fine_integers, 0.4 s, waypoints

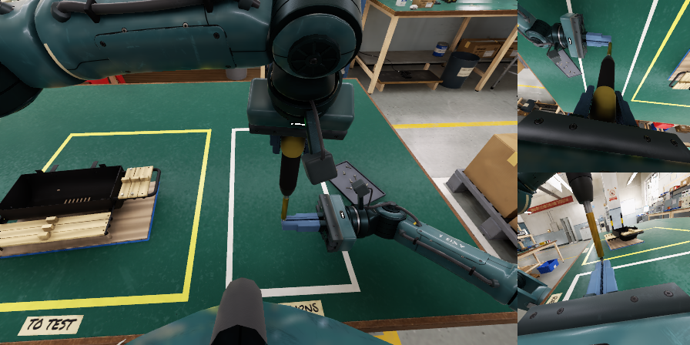R 393 -79 72, 0 100 3, 100 0 -1, 2. L 400 -71 266, 43 -7 -90, 17 98 0, 35. Base. Camera 111 -5 505, 70 -4 -71, -6 -100 0
39266,-7940,7187,-11908,-11797,-12213,184,40030,-7112,26626,2352,26832,-515,3525,0,0,0

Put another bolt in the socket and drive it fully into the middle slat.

39201,-7854,7828,-11902,-11798,-12215,0,39993,-7107,26729,2354,26828,-517,9,0,15,0
